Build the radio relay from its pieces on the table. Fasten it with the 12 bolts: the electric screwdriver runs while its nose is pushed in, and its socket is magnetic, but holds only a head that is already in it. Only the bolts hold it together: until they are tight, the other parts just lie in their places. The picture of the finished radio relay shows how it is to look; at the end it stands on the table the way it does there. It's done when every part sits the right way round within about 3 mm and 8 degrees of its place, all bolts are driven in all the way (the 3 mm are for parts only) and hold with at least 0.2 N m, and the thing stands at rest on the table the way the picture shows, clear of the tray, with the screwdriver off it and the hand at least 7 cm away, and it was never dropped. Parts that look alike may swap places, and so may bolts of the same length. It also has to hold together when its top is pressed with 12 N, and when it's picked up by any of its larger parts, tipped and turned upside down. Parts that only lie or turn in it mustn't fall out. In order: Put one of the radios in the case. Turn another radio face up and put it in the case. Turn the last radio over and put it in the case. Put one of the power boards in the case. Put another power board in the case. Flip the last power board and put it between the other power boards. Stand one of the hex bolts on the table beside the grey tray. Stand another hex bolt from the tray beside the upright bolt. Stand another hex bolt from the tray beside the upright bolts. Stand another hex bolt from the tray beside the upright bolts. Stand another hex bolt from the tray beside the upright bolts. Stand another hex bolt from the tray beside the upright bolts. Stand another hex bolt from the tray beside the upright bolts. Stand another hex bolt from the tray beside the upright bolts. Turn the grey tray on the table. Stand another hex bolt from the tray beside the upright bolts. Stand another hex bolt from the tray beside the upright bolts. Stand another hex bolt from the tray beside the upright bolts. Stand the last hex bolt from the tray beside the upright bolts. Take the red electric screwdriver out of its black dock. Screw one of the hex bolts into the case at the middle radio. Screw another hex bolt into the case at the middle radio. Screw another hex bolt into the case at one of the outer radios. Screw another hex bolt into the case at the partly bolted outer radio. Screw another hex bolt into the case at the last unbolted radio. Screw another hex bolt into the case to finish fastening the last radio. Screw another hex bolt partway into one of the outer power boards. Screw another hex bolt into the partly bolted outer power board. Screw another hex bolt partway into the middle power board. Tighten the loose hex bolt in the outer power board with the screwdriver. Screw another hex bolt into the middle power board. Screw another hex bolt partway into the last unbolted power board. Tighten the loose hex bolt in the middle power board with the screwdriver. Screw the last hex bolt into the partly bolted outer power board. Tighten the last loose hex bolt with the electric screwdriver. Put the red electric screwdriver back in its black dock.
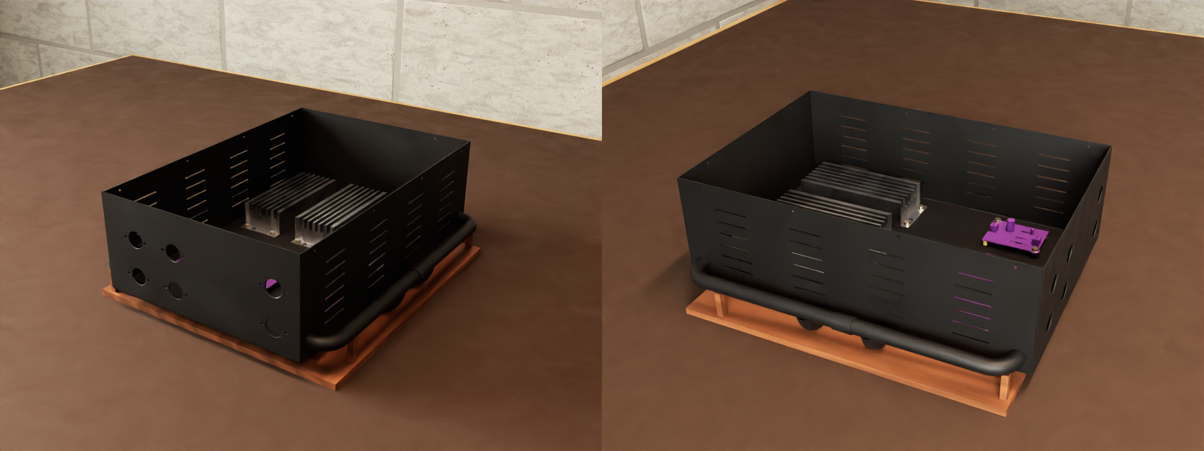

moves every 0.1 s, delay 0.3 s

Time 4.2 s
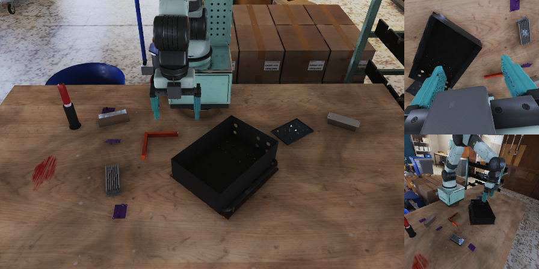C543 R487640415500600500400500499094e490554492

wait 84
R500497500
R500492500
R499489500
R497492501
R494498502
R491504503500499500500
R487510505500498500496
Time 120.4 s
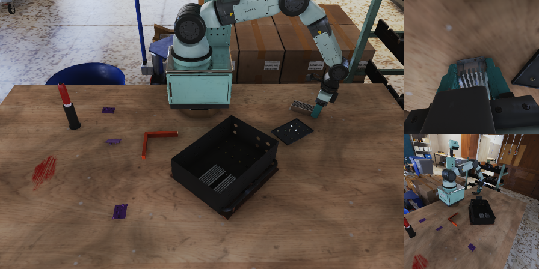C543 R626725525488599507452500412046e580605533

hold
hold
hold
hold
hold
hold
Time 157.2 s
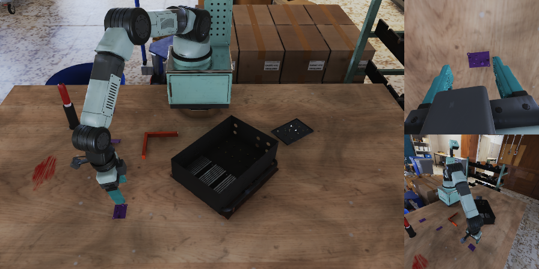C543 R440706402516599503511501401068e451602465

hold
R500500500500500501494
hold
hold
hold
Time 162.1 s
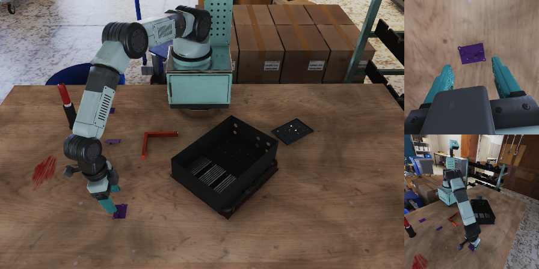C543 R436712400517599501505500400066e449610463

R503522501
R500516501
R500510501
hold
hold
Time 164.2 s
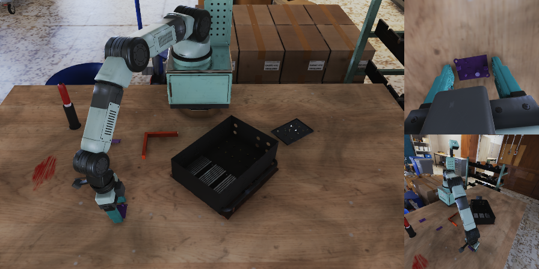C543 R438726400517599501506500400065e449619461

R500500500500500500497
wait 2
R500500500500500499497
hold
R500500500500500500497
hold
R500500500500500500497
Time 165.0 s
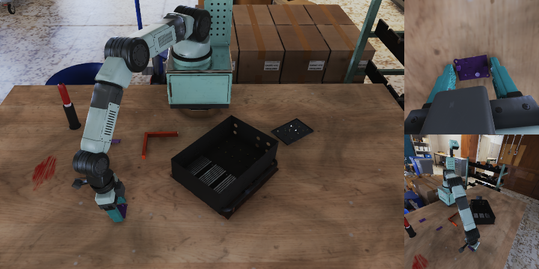C543 R438726400518598501506500400060e449619461

R500500500
R500500500500500500497
hold
R500500500500500500497
hold
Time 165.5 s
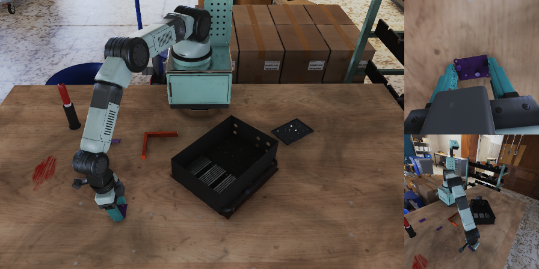C543 R438726400518598501506500400052e449619461

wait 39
R501496500
R501488500
R504481500
R509480501500501500500
R517479501500503500500
R524478501500504500500
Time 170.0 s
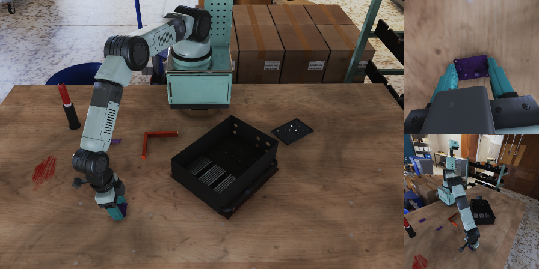C543 R438724400518598501506500400052e449618461

R531473502500505500500
R537470504501506500500
R541467504501507500500
R542466504500507500500
R543465505500507499500
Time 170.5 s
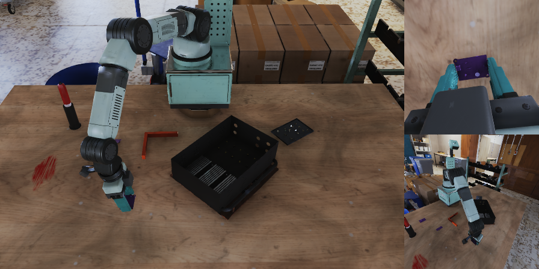C543 R448713400517598500501500400052e454604462

R543466505500508499500
R545469506500508500500
R548472507500508500500
R548478510501509500500
R550483512501509499500
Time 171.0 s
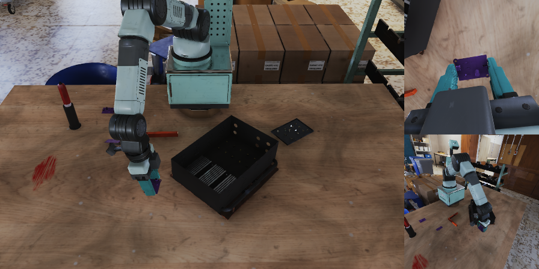C543 R469695403518598498487500401052e466585466

R551489516500509499500
R552494520500510500500
R554498523500511500500e537483511
R553501524500510500500
R550503526500510500500
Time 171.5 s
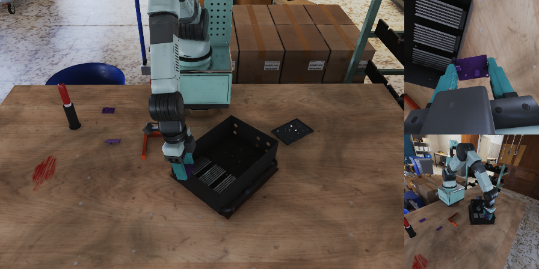C543 R494685408517598495472500404052e481572472

R549503528500510500500
R547505531500511499500
R543508532501511499500
R541511533501511500500
R540513534500510500500
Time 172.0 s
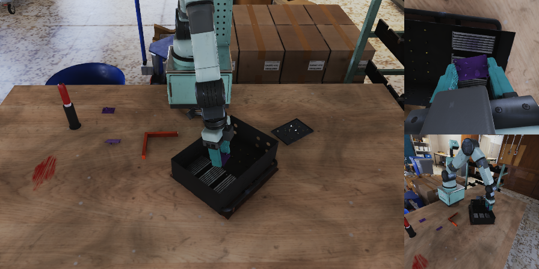C543 R521685421516598492455500411052e499565478

R533514531500509500500
R528515527500508500500
R522518522500506500500
R519522518500505500500
R515527512500504500500
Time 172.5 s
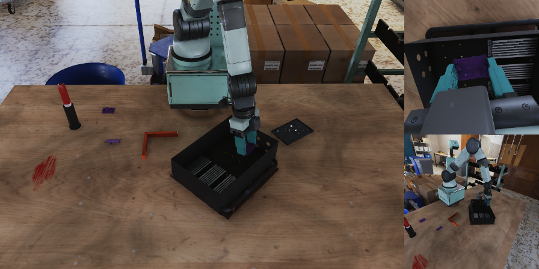C543 R541691437515598489439500421052e515564483

R510531507
R504532503
R500533501
R499529500
R500524500
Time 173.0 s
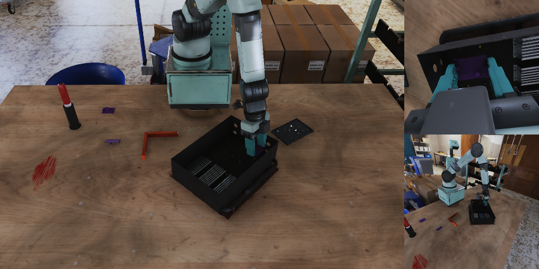C543 R550703445513598488432500426052e525570481

R500516500
hold
hold
hold
hold
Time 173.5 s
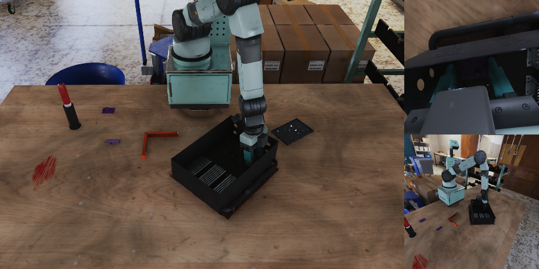C543 R550716446513598488432500426052e527581473

hold
hold
R500500500500501500500
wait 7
R500502500
R501504499
R501505499500499500500
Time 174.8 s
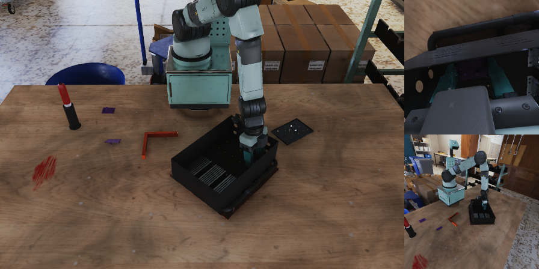C543 R550717446513598488432500427052e527581472

R501505499
R500504500
hold
hold
R500500500
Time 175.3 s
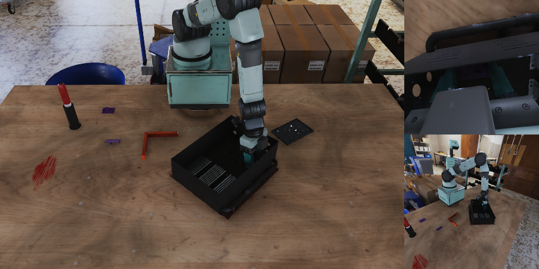C543 R550719445513598488433500426052e527583471

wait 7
R500501500
hold
hold
R500501500
hold
hold
hold
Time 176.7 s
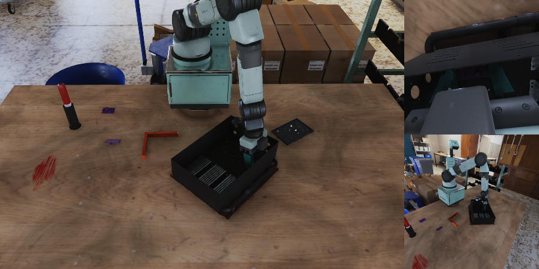C543 R550719445513598488433500426052e527583471

R500501500
hold
R500501500
R500501500
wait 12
R500501500500500500508
hold
hold
hold
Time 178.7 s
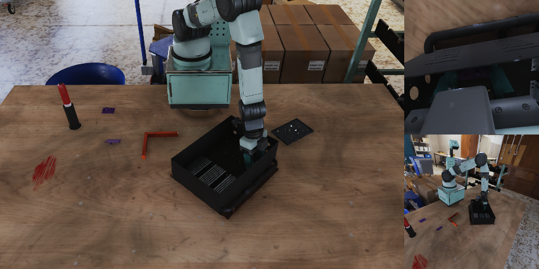C543 R550720445513598488433500426052e527584471

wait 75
R500495501
R498485502
R496474504
R495465504
R494461504
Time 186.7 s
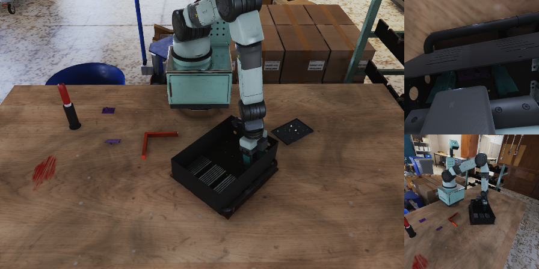C543 R550719445513598488433500426060e527583471

R494461503
R494466503e486474520
R496472503
R494479502500501500500
R490486501
